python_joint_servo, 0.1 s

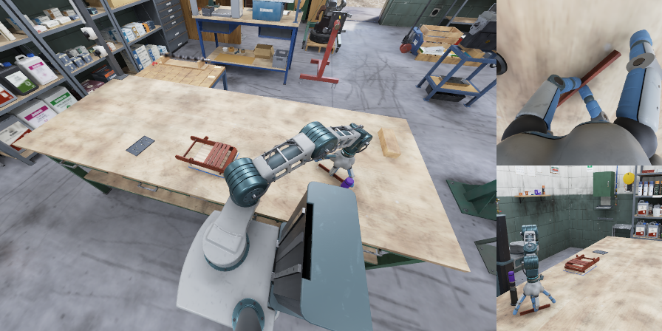R joints 98 40 68 50 0 62 -15, -358 -511 27, 0 0 -100, -56 -83 -1, 1, tips 0 -9 158, 109 0 150, 0 11 159, -108 0 150. Torso joints 577. Base. Head -75 54. Camera -41 92 779, 15 -57 -81, -97 -26 0
arm.servo_j([1.716, 0.703, 1.194, 0.865, 0.001, 1.086, -0.260])
arm.gripper.move(0.001)
arm.move_thumb(0.000, -0.009, 0.158)
arm.move_index(0.109, 0.000, 0.150)
arm.move_middle(0.000, 0.011, 0.159)
arm.move_ring(-0.108, 0.000, 0.150)
torso.move(0.577)
base.move(0.000, 0.000, 0.000)
head.move(-1.310, 0.942)

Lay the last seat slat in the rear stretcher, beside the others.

arm.servo_j([1.714, 0.707, 1.169, 0.870, 0.001, 1.106, -0.262])
arm.gripper.move(0.000)
arm.move_thumb(0.000, -0.003, 0.156)
arm.move_index(0.107, 0.000, 0.151)
arm.move_middle(0.000, 0.002, 0.154)
base.move(0.000, 0.000, 0.001)
